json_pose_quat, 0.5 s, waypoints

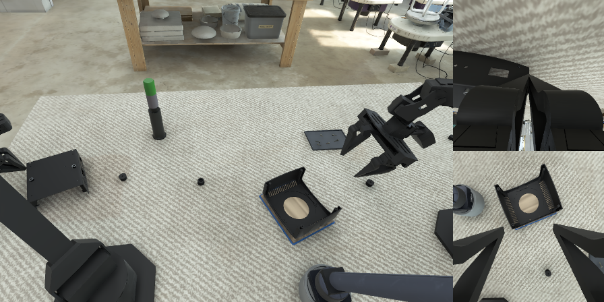R 216 -103 192, -1 38 -93, 100 1 0, 66. L 406 746 48, 26 -42 -87, 85 52 0, 0. Camera -121 261 625, 67 -13 -73, -14 -99 5
{"right": {"position": [0.216, -0.103, 0.192], "rotation": [0.137, -0.692, -0.696, -0.134], "gripper": 0.066}, "left": {"position": [0.406, 0.746, 0.048], "rotation": [0.223, 0.472, 0.843, -0.126], "gripper": 0.000}}

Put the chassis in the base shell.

{"right": {"rotation": [0.137, -0.692, -0.696, -0.133]}, "left": {"position": [0.429, 0.703, 0.048], "rotation": [0.199, 0.599, 0.759, -0.162]}}
